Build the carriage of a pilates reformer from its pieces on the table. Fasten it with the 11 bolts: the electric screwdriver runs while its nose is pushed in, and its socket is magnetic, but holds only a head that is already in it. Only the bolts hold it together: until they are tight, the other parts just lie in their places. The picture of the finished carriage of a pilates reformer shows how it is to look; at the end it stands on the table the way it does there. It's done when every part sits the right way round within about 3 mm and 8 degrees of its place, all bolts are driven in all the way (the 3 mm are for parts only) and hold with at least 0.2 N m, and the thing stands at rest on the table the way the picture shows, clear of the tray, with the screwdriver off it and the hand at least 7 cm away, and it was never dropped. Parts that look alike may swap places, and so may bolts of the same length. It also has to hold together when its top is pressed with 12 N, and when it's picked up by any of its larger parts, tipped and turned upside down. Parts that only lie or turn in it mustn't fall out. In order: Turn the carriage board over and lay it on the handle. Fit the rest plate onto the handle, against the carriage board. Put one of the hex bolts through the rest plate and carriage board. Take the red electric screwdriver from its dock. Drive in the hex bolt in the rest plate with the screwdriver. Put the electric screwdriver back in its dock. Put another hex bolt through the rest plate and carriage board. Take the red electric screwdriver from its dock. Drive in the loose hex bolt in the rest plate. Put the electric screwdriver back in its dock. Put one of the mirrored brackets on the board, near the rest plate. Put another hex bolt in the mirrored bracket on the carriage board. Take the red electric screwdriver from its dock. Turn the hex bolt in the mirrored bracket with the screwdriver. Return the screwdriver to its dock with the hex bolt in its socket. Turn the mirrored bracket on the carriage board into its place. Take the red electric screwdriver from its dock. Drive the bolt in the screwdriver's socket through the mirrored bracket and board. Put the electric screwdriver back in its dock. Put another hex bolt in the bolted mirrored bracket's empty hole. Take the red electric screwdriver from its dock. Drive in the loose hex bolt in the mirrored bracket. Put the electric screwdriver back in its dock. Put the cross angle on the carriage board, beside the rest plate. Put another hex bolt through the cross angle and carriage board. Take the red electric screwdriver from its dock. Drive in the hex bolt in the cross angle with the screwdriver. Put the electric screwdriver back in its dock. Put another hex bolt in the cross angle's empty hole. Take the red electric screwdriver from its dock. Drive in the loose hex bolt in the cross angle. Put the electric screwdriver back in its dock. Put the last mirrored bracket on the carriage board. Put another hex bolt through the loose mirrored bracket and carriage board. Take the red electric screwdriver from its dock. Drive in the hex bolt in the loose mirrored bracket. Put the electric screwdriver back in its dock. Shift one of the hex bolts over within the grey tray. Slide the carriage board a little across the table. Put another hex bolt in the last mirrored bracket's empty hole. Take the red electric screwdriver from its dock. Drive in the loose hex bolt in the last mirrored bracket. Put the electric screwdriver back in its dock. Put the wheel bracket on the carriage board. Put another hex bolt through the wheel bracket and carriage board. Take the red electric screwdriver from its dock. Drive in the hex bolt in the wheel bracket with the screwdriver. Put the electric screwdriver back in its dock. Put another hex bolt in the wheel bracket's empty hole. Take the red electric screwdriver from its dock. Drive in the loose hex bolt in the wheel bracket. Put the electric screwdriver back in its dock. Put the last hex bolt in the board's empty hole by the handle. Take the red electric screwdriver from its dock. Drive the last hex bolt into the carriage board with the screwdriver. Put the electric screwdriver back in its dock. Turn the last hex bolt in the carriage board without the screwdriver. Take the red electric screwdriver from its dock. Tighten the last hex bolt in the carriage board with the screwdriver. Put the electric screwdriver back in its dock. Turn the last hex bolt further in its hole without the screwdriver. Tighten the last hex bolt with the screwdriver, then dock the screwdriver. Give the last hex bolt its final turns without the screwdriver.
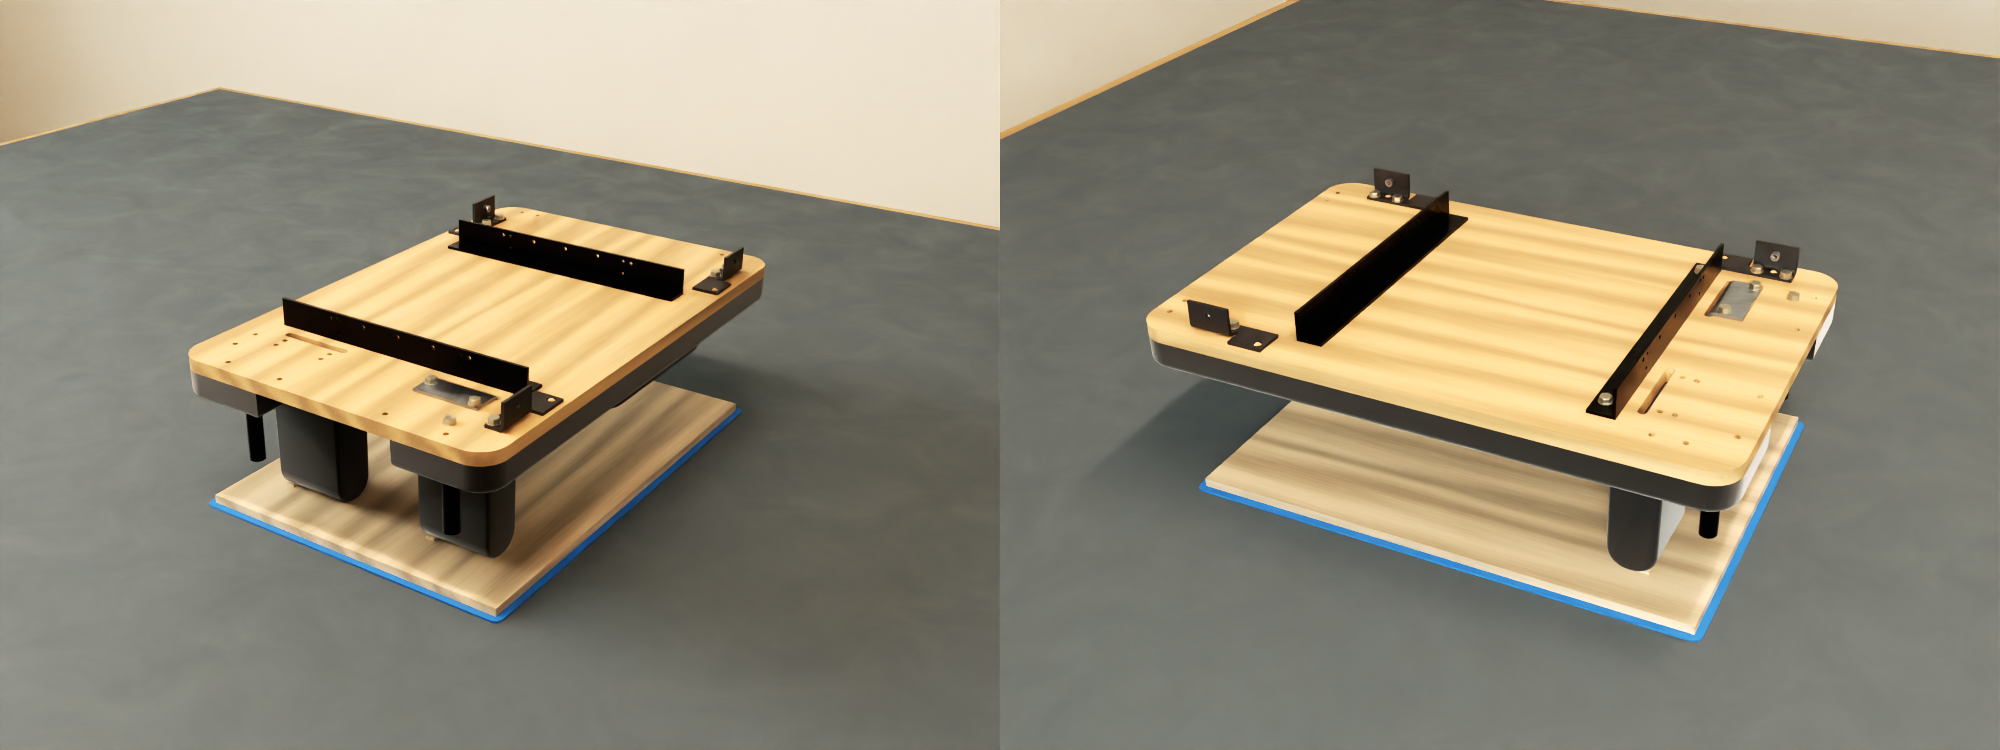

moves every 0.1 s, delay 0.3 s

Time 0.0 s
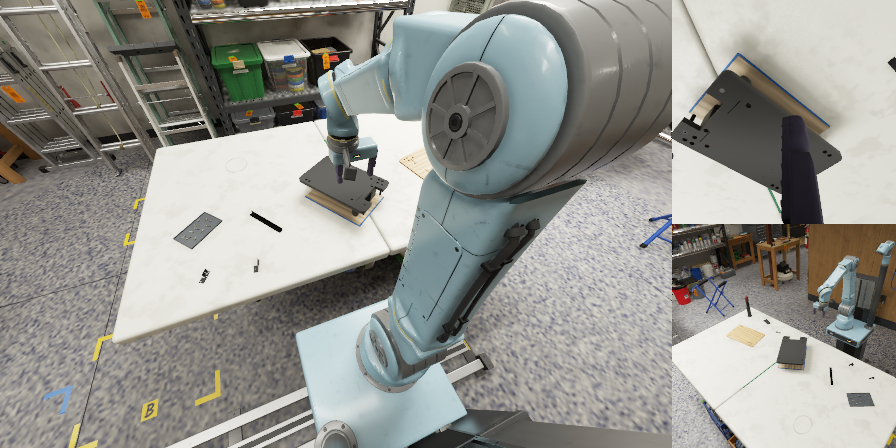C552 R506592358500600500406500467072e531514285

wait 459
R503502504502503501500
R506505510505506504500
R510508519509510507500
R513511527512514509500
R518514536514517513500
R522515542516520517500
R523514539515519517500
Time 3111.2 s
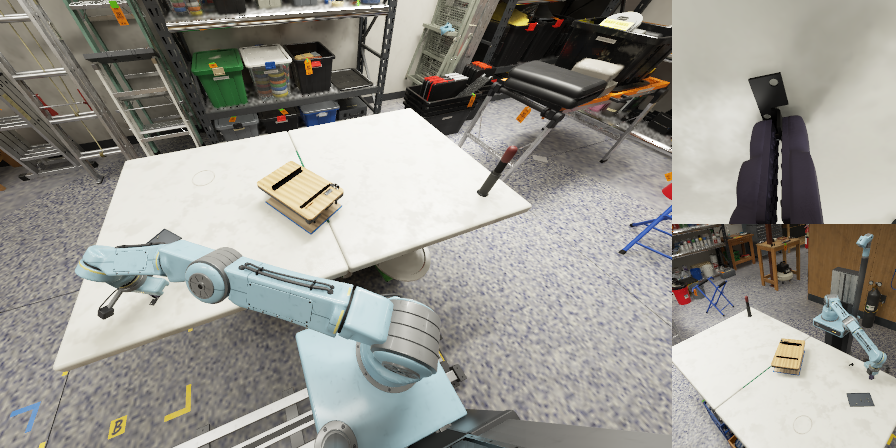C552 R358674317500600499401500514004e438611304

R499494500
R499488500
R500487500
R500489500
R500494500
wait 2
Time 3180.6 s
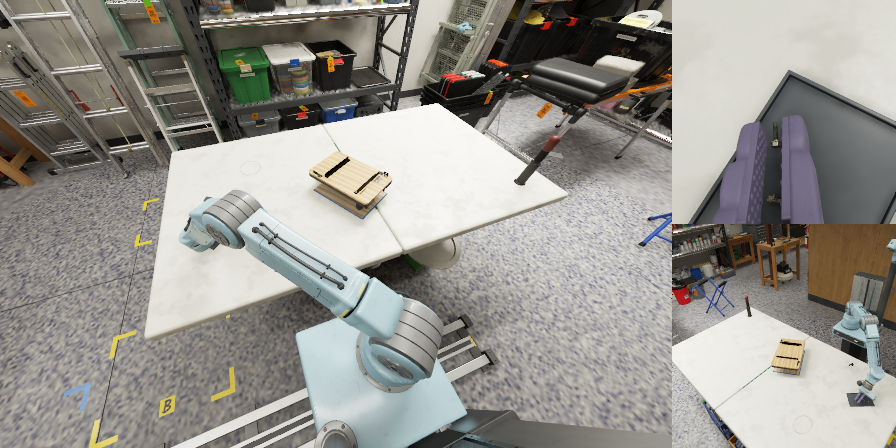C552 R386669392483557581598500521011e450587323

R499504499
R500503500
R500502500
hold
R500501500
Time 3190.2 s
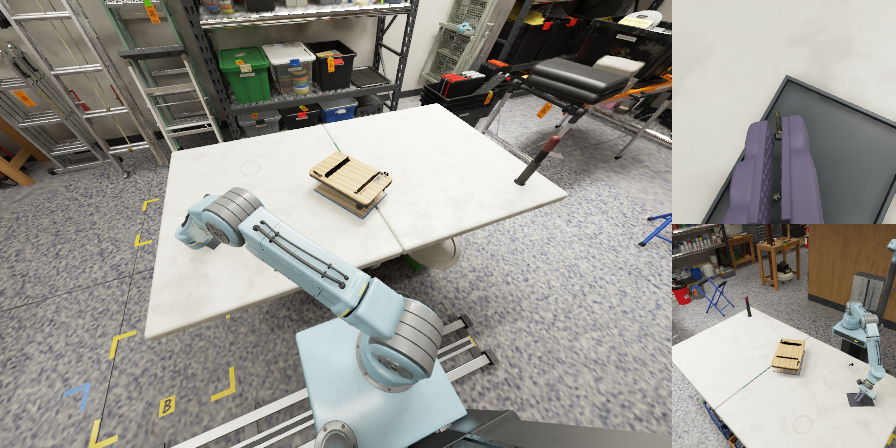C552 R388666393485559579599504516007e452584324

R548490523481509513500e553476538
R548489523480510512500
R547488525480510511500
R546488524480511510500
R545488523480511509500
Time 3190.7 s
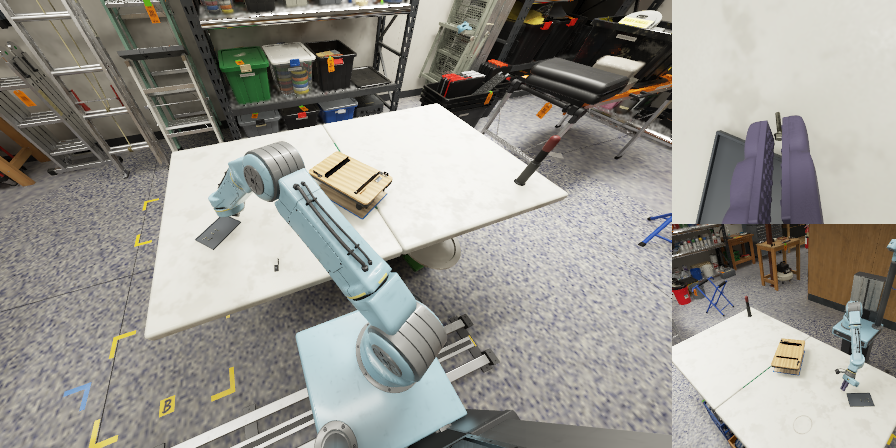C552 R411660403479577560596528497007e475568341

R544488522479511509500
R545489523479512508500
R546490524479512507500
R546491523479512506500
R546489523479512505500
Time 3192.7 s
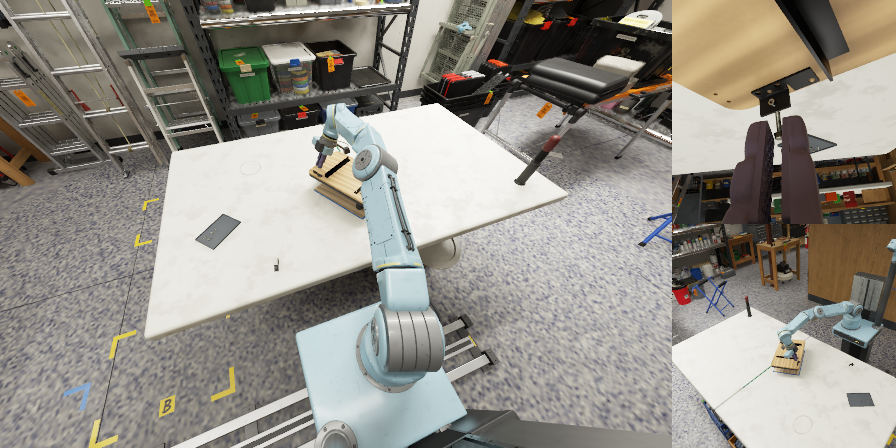C552 R486643439463590477552500415007e529593373

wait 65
R500502500
R500505499
R500508498
R500507499
R499505499
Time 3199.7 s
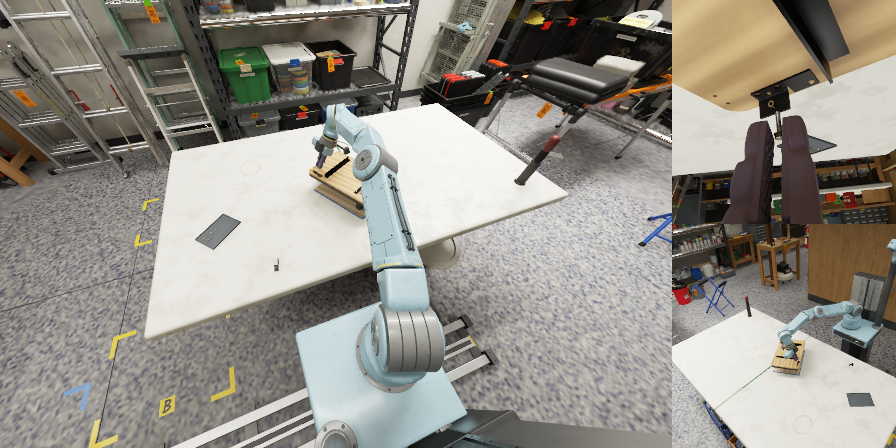C552 R486643439463590477552500415007e529593373

R499504500
hold
hold
hold
hold
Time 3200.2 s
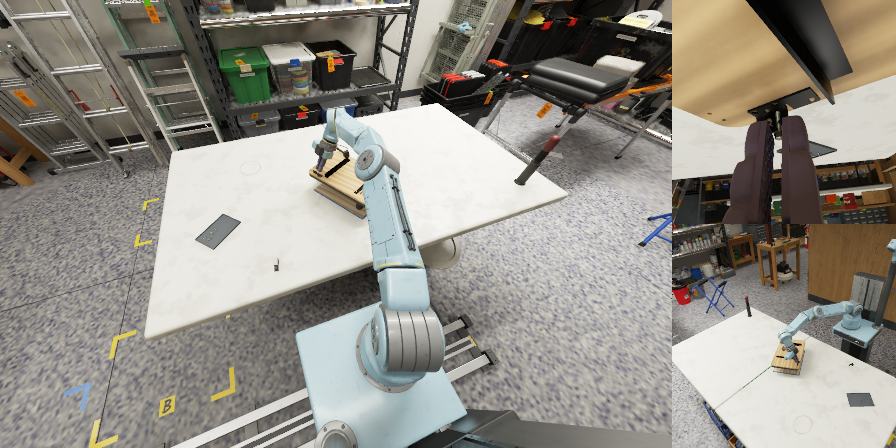C552 R485646438463590477552500415007e530594373

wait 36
R500501500500500499500
R500501500503500498500
R499500501504500497500
R500499500503500498500
hold
R501499500
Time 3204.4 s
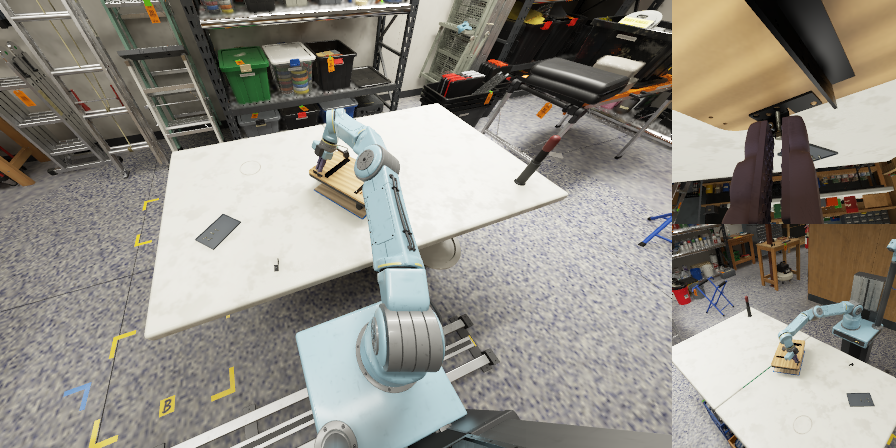C552 R485647438464591478552500415007e531592373

hold
hold
hold
hold
hold
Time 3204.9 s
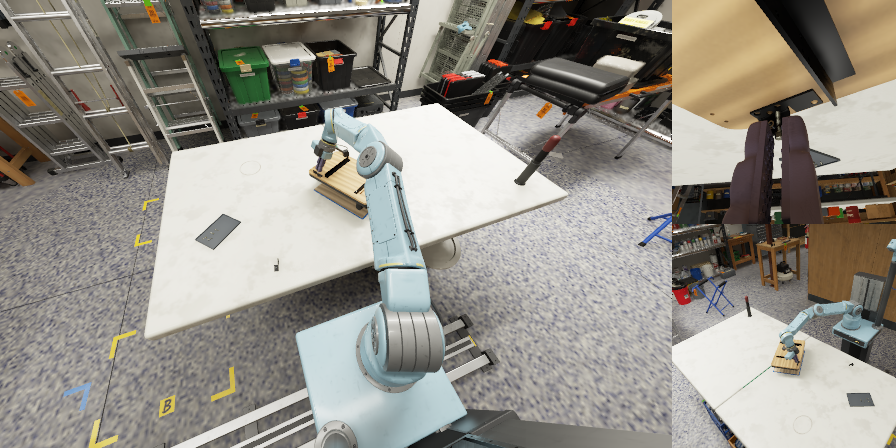C552 R485647438466592481552502415007e531591372

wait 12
R501500500498500503500
R502500500497500505500
R502501500498500504500
R501500500499500502500
hold
hold
hold
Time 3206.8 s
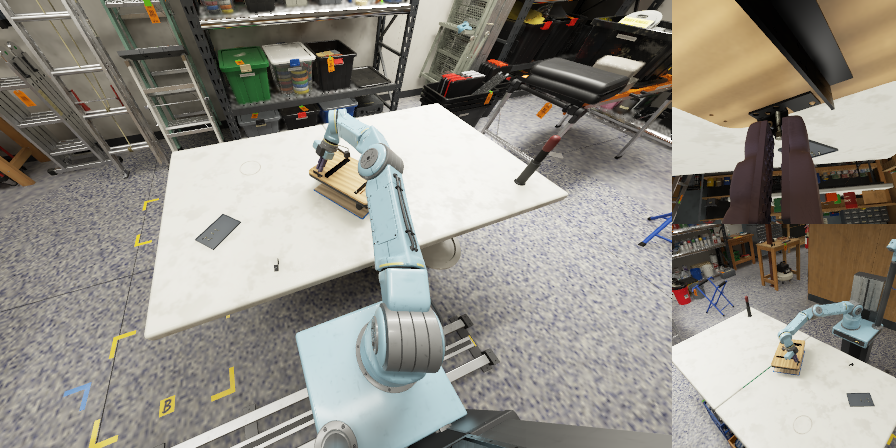C552 R486647438461589478552502415007e532592373

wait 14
R499501500
R498501500498500498500
R498500500498500497500
hold
hold
hold
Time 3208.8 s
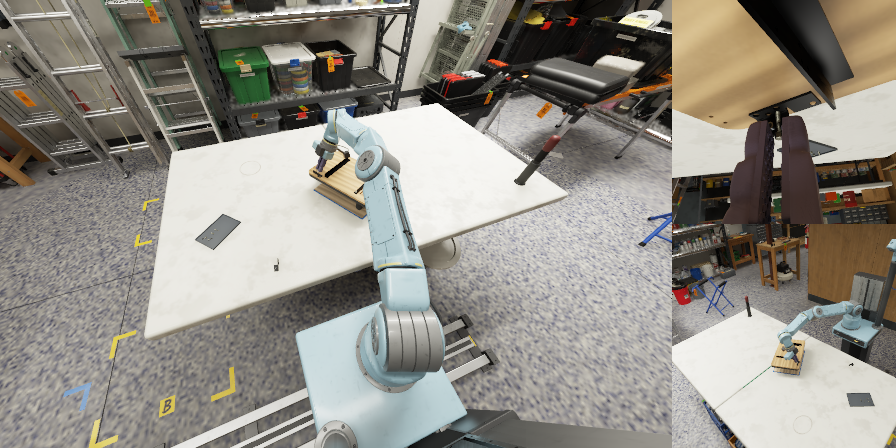C552 R485647438462590476552499415007e530594373

hold
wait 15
R500500500500500499500
R500500500500500497500
hold
R500500500501500499500
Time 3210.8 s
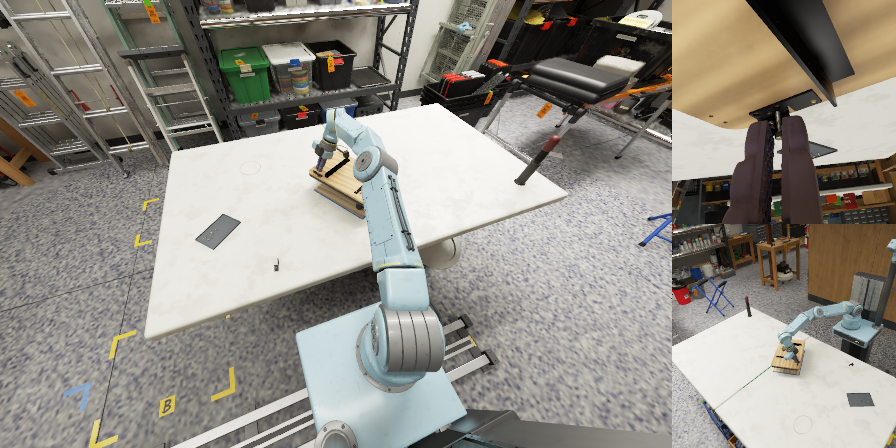C552 R485647438463590476552499415007e529594373

hold
hold
hold
hold
hold
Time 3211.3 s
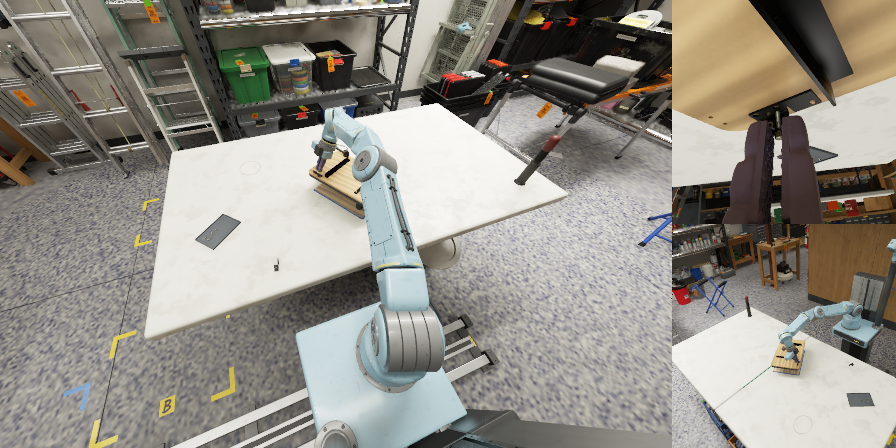C552 R485647438466591477552498415007e528594373

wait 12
R500502500
R500504500
R500506500e500508500
R500505500
hold
R501499500
hold
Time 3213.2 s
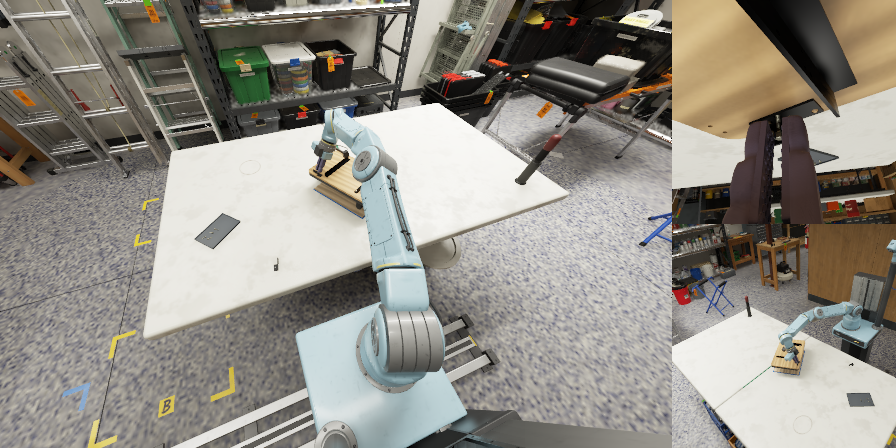C552 R485647438466591477552498415007e528593373

hold
hold
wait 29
R500498500
R500495500
R500493500e499494500
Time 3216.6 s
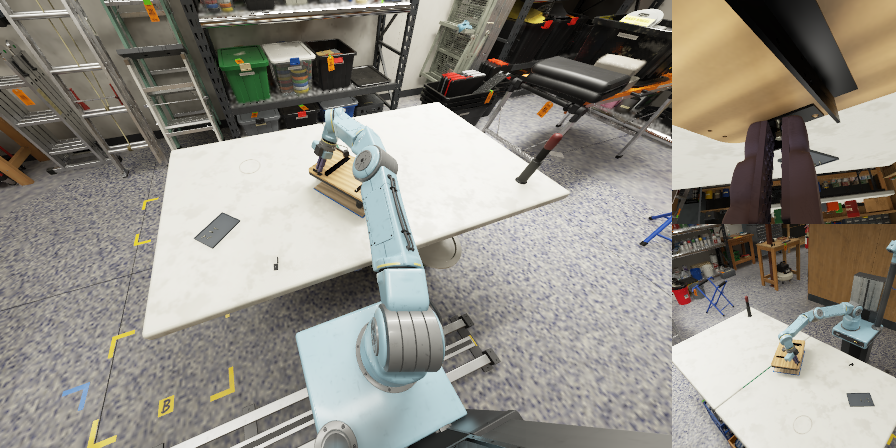C552 R486647438466591477552498415007e529594373

hold
hold
hold
hold
hold
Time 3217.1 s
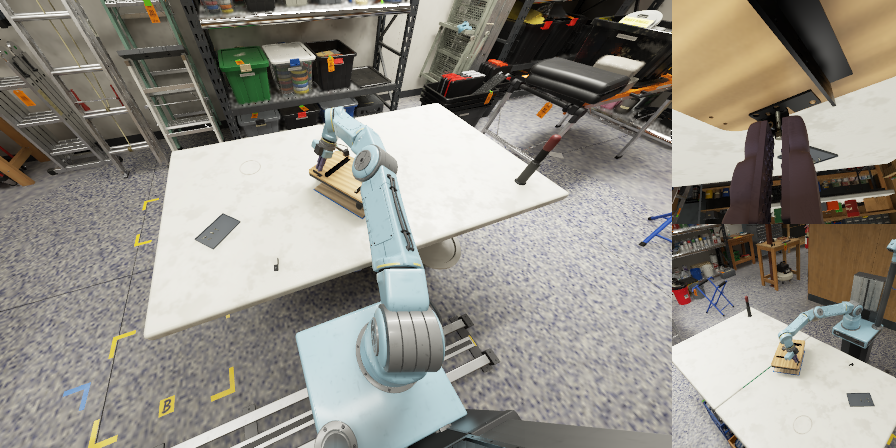C552 R486646438466591477552498415007e528593373

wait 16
R499500501500500499500
R499501501500500498500
R499501500
hold
hold
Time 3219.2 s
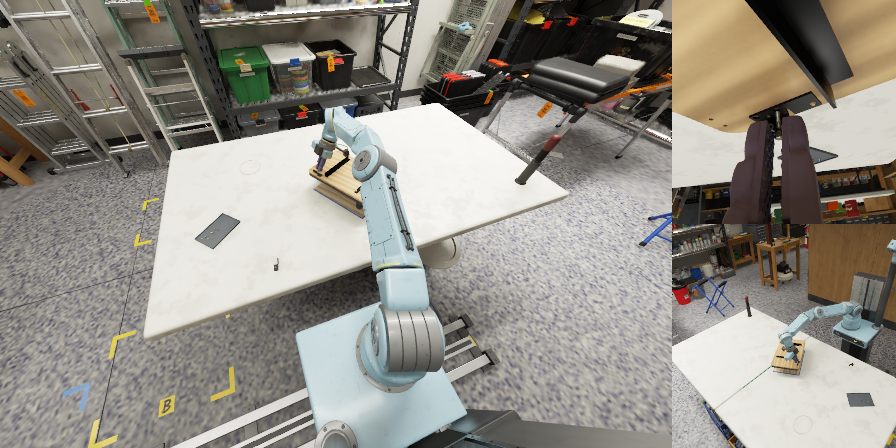C552 R485646438466591477552498415007e528594373

hold
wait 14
R500500500499500500500
R500500500497500499500
R500501500497500498500
R500501500498500499500
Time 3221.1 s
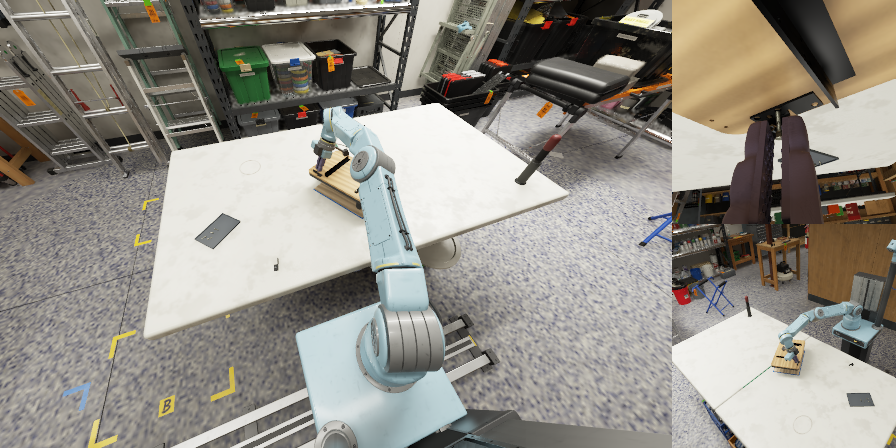C552 R485646438467592477552497415007e527594373

hold
hold
hold
hold
hold
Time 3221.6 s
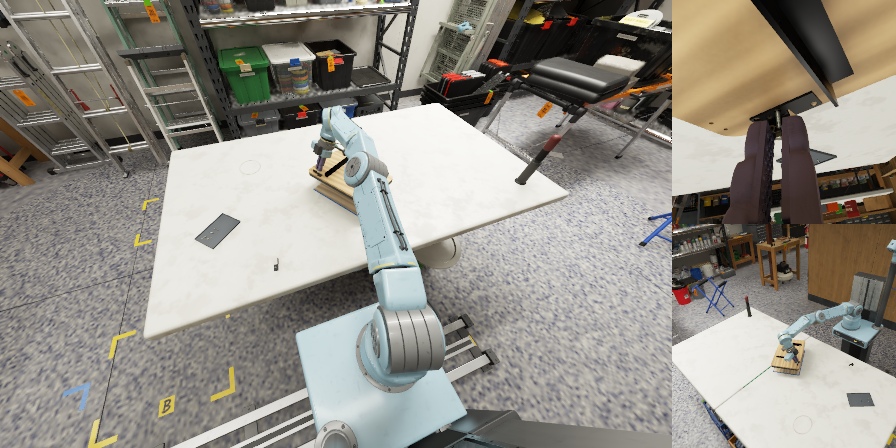C552 R485646438468591474552493415007e523598373

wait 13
R500500500502500500500
R500500500505500502500
R500498499505500503500
R500499499503500502500
hold
hold
hold
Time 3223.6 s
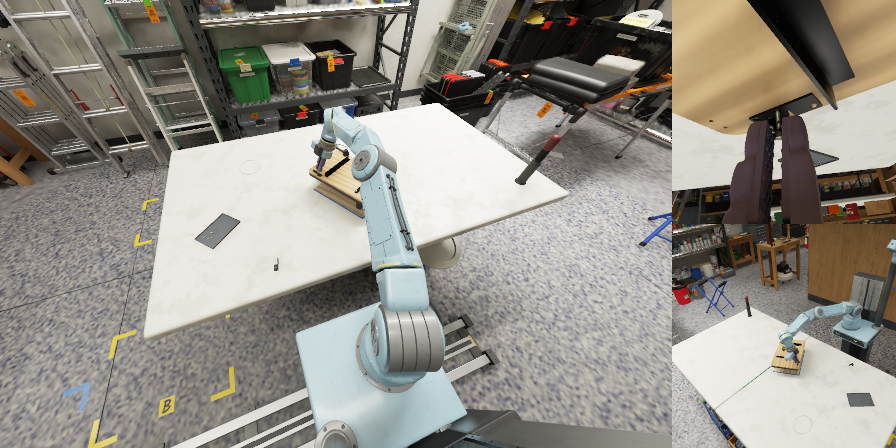C552 R485646438467592478552499415007e529592373

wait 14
R500500500501500499500
R500500500502500498500
hold
hold
hold
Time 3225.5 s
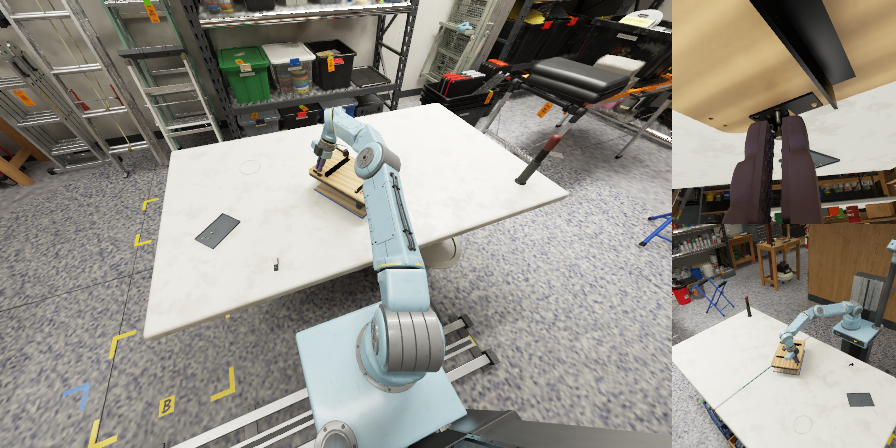C552 R485646438467592480552500415007e530591372

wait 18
R500501500
R500503500
R500505500
R500505500
hold
R500501500
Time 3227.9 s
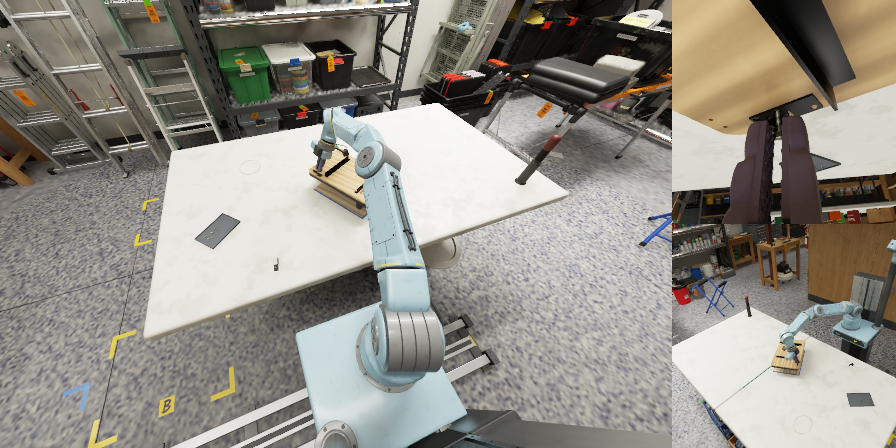C552 R485647438468593481552500415007e530590372

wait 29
R500501500
R500502500
hold
hold
hold
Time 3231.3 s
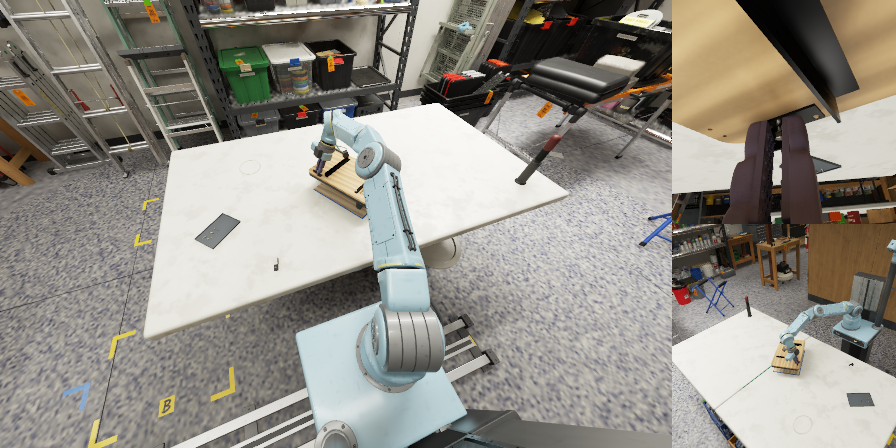C552 R485648438468593481552500415007e530591372

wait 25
R500500500500500500504
hold
hold
hold
hold
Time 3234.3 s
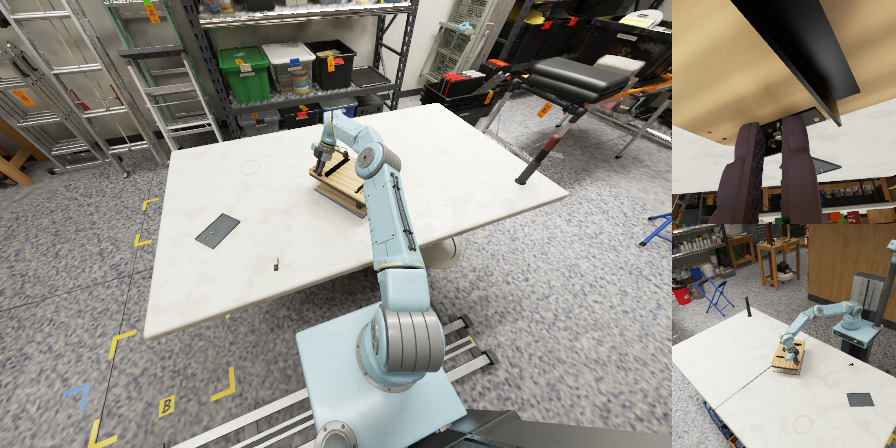C552 R485649438468593481552500415011e530591372

hold
hold
hold
hold
hold
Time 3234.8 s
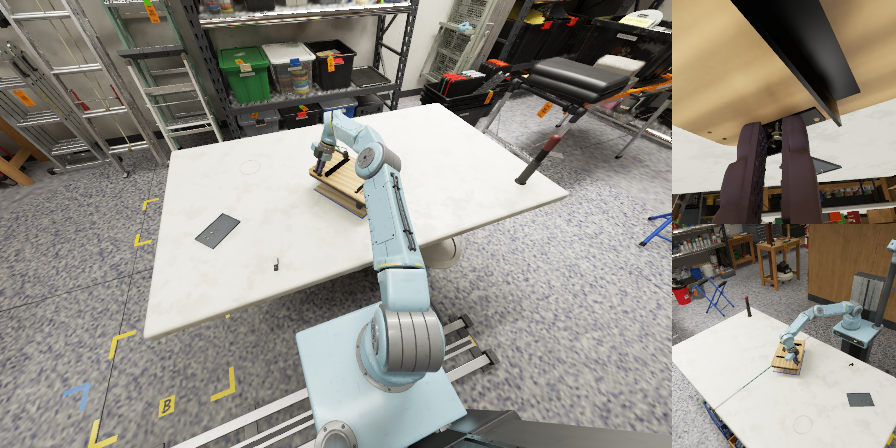C552 R485649438468593481552500415011e530591372

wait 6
R500497500
R500492500
R500491500e499491500
hold
hold
hold
hold
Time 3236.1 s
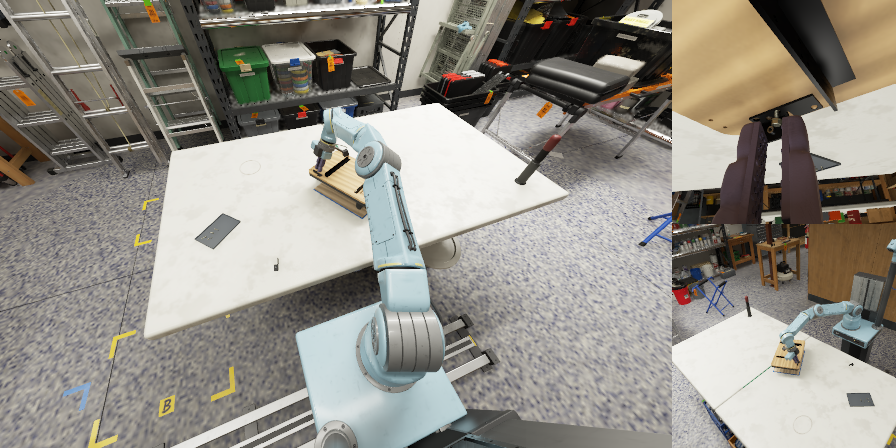C552 R485647438468593481552500415011e530590372

hold
hold
hold
hold
hold
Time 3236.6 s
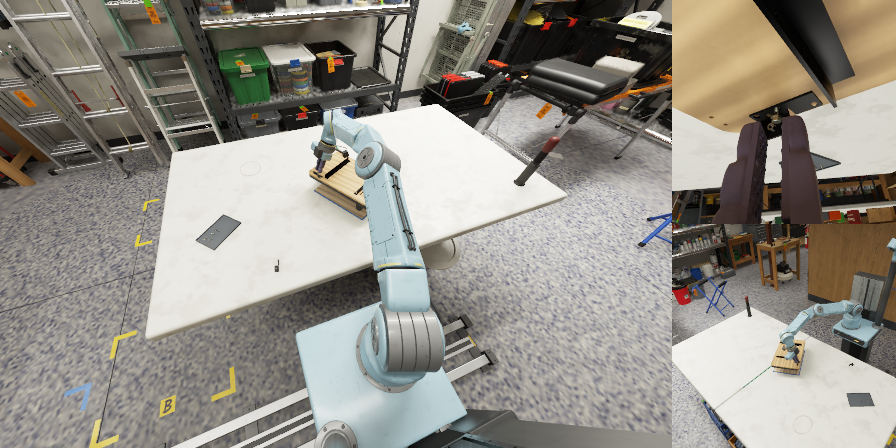C552 R485648438468593481552500415011e530591372

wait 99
R500499500
R500492500
R503485500500500499535
R513483498501501498500
R525484497502501496500
R538486495502501494500
R545490494502501493500
R551491495503502493500
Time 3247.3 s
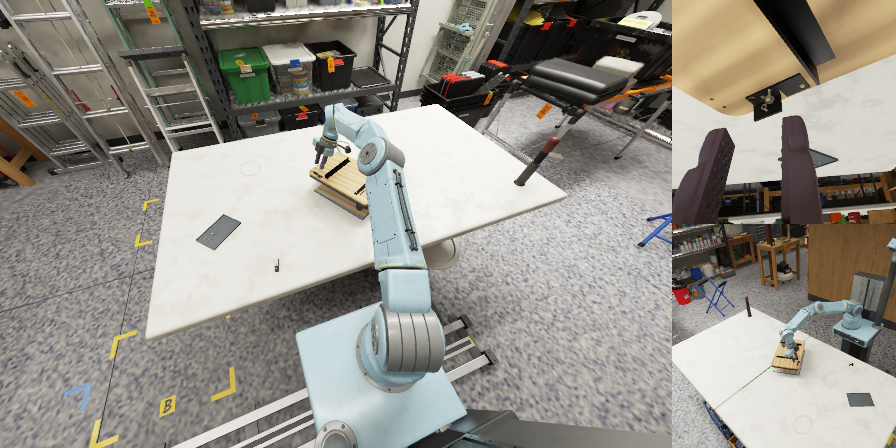C552 R489642437470593482551500414038e531587371

R552490495503502493500
R553490494503502492500e529478486
R554490493503501492500
R554489493503501492500
R553487493503502492500
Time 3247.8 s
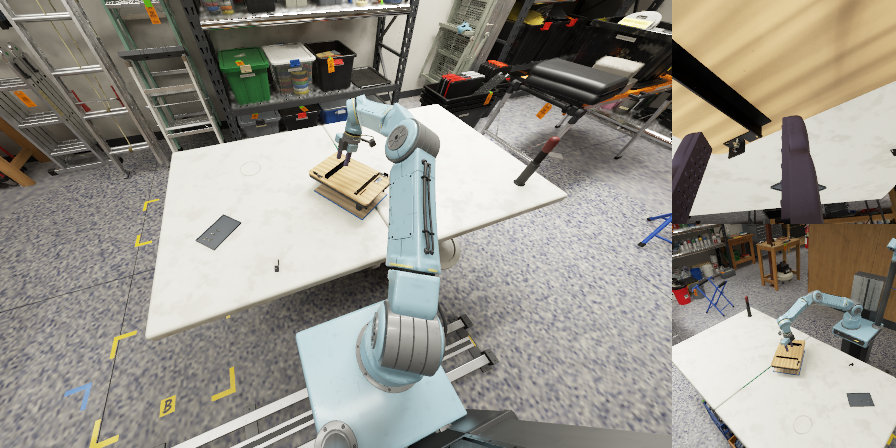C552 R515636434482598487549498413046e546572365

R553487493504502492500
R554489493504502492500
R556489493503502492500
R557487494503501493500
R556487494503501493500e520490485
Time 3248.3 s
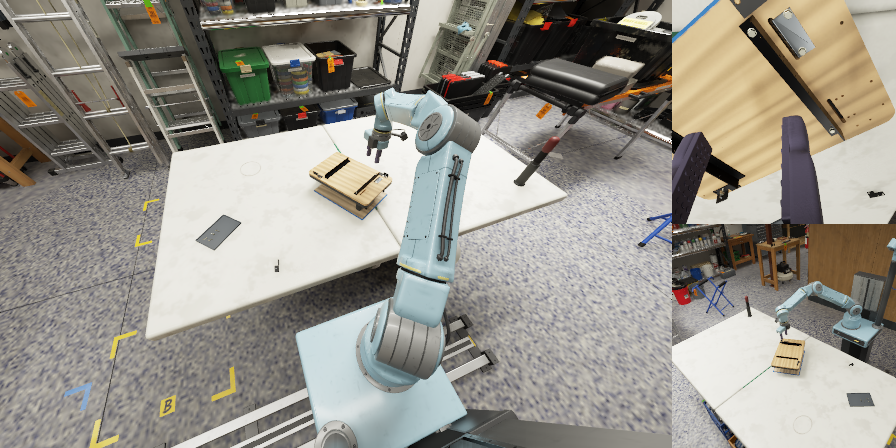C552 R545630430497600495545497411046e559561356

R552488495504502492500
R553488496504502492500
R553487495504502492500
R554487494504502492500
R552487494504501493500
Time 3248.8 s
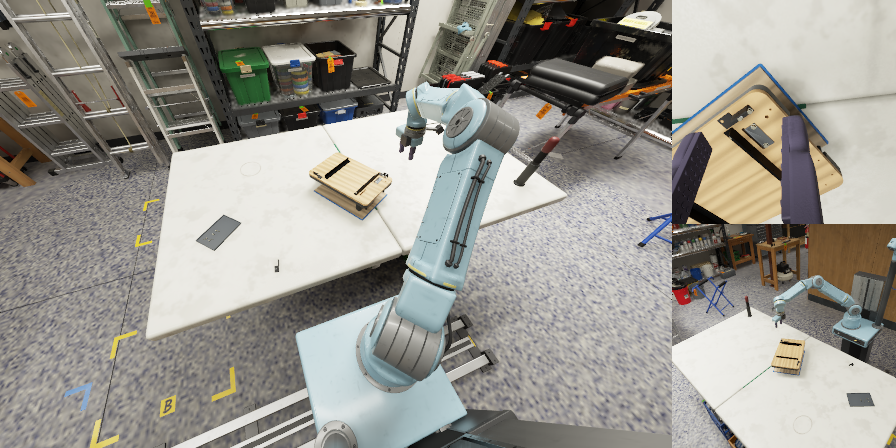C552 R575624427511599501542496409046e569555348

R552487494504502493500
R552487494504502492500
R553488495504502492500e516502491
R553489496504501492500
R553490495504501493500
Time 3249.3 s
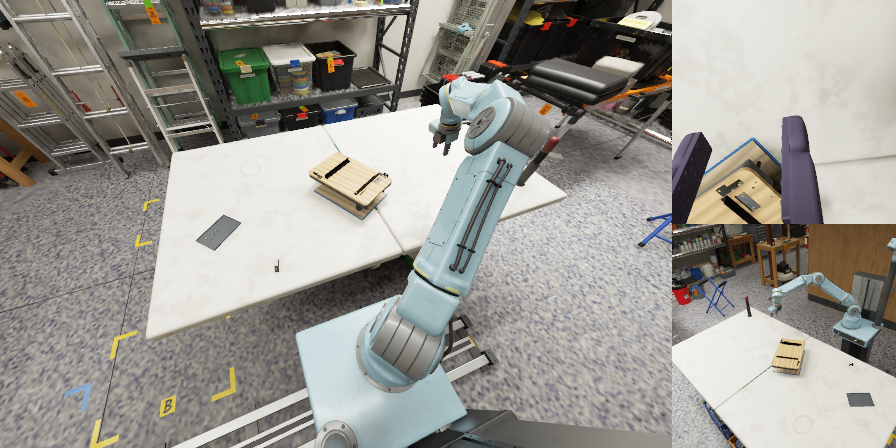C552 R604616423525597507538497408046e576552341

R551489494504502493500
R548490493504502493500
R543491494504501494500
R534493495503501495500
R524495497502501496500
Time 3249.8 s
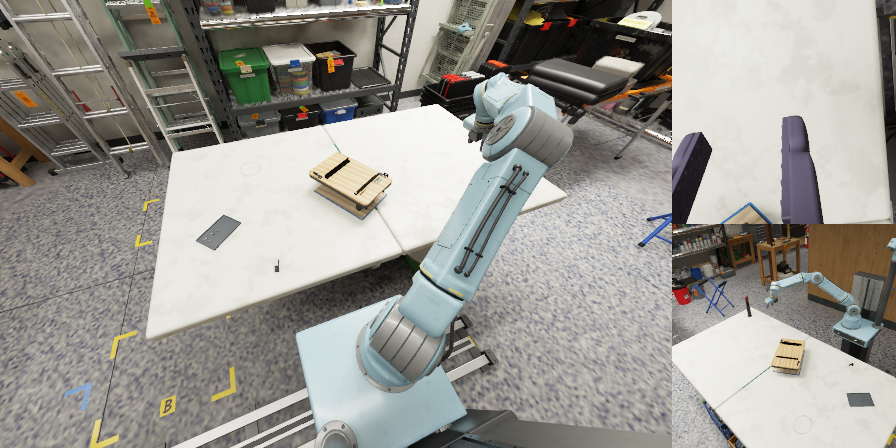C552 R632610420538592513535499406046e585554337

R512498499
hold
hold
hold
hold
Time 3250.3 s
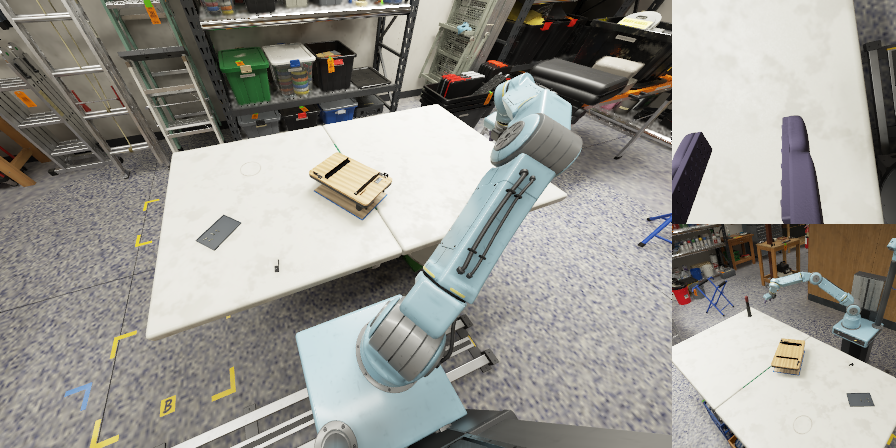C552 R646607418544588516534501406046e589556336

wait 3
B500497500
B500489500
B500479500
B500468500
B500458500
B501451500
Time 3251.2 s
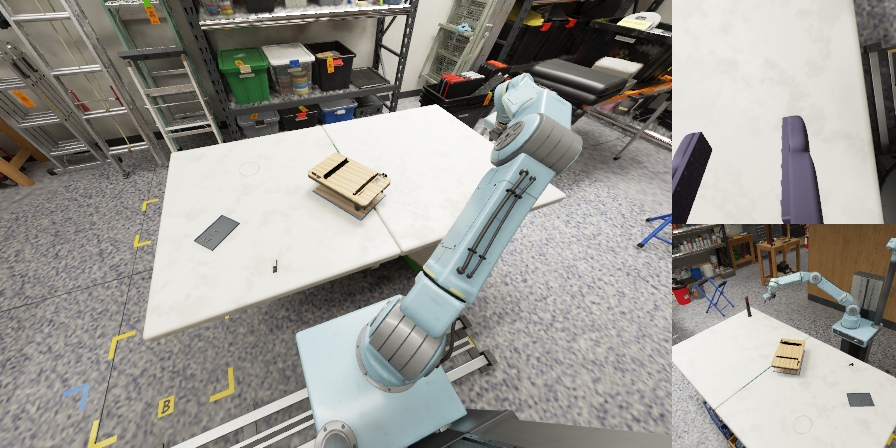C552 R646607418544588516534501406046e588556336

B501444500
B500440500
B500437500
B501436500
B501436500
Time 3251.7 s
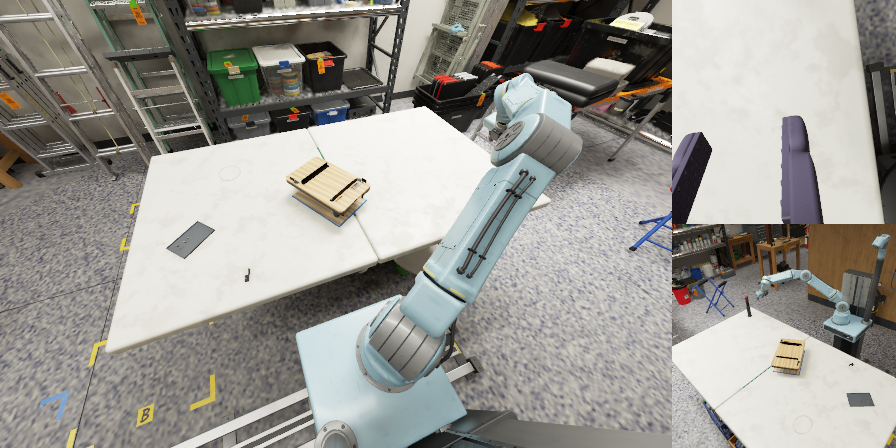C552 R646607418544588516534501406046e586556335

B500438500
B500443500
B501451500
B501458500
B500465500
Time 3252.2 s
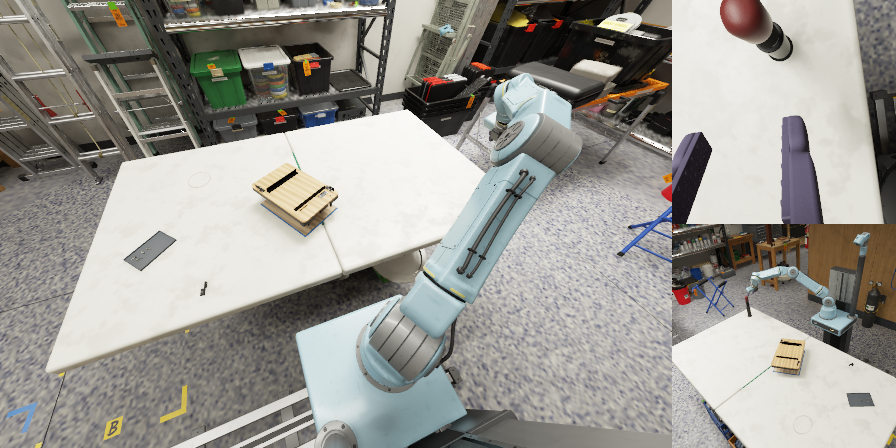C552 R646608418544588516534501406046e586556335

B500475500
B500486500
hold
hold
hold
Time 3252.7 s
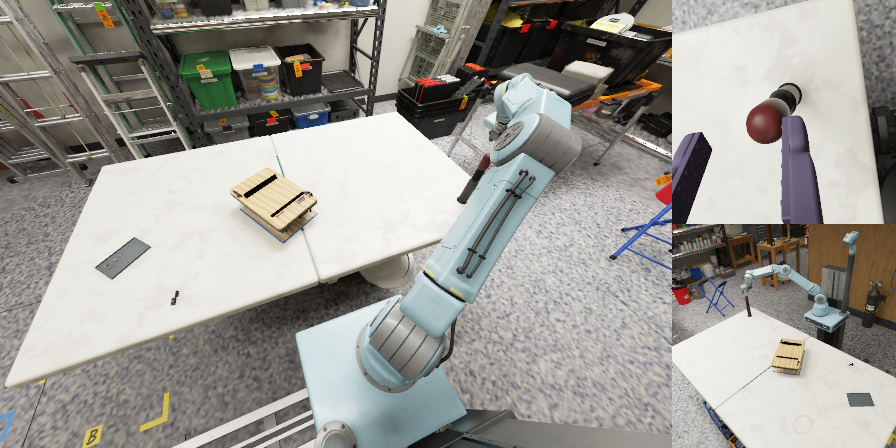C552 R646608418544588516534501406046e588556336

hold
hold
hold
hold
hold
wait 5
